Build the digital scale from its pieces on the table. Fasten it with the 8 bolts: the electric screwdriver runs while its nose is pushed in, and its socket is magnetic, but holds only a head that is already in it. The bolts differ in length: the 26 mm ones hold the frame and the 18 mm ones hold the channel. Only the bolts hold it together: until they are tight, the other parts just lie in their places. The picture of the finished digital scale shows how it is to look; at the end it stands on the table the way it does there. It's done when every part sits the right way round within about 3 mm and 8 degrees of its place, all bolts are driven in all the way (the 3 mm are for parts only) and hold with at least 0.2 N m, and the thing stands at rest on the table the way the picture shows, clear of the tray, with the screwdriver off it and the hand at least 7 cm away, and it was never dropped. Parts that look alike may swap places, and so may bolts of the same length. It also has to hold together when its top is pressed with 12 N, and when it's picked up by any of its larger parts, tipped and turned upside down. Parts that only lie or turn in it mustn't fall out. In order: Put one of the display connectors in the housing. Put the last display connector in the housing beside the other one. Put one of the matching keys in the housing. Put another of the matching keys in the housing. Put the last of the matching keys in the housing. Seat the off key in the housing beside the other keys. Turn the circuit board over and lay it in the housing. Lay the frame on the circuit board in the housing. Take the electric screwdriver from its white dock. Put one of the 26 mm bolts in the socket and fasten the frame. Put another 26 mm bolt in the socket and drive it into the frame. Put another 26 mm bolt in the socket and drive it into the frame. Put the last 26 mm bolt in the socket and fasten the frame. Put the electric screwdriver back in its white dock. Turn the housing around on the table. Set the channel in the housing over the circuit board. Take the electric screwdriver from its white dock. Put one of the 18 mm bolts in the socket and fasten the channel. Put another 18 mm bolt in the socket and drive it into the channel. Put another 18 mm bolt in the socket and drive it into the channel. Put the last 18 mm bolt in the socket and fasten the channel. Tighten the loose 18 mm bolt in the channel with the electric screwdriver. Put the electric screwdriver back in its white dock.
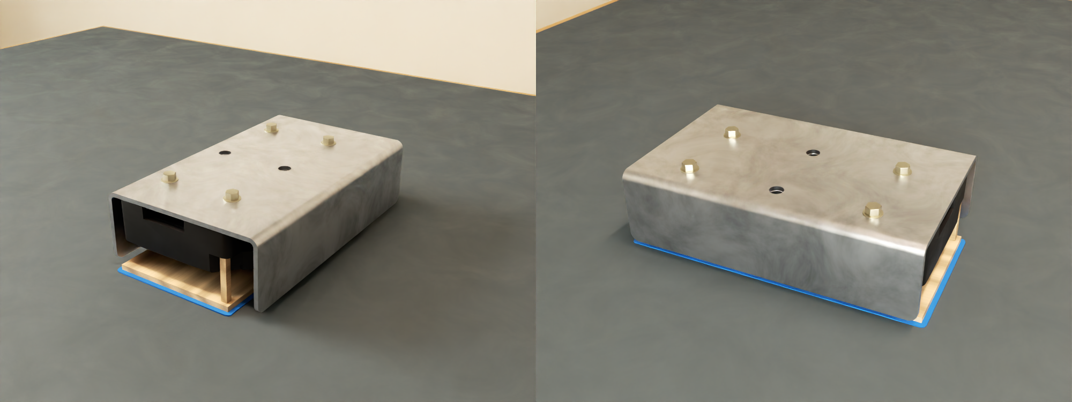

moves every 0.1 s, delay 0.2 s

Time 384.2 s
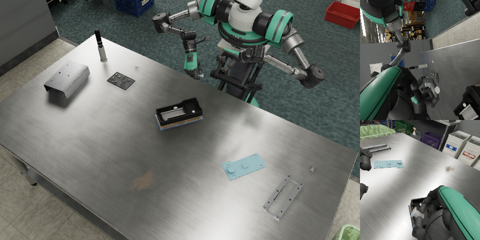C551 R531784557541591496483503401002t518535606i518559607m506544567r490541559l478541554e476769653 L551765554424561480526501403018t517476606i517430607m506457574r490460566l479461559e665770540

R513488487495482498500 L486511496499505500500
R509492491497489499500 L489508499
R505496496498495499500
hold
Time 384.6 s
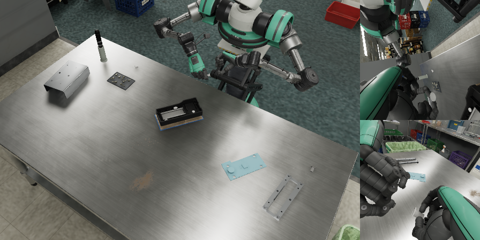C551 R537778551544590502514496401002t518535606i518559607m506544567r490541559l478541554e479770643 L546769552421560488513498401018t517476606i517430607m506457574r490460566l479461559e658774539

hold
L500500500
hold
hold
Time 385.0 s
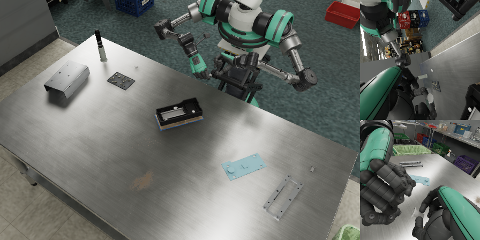C551 R538778550545589502516494402002t518535606i518559607m506544567r490541559l478541554e479770643 L545769552421560488514498401018t517476606i517430607m506457574r490460566l479461559e657774539

hold
R500499501
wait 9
Ri500498500
hold
hold
hold
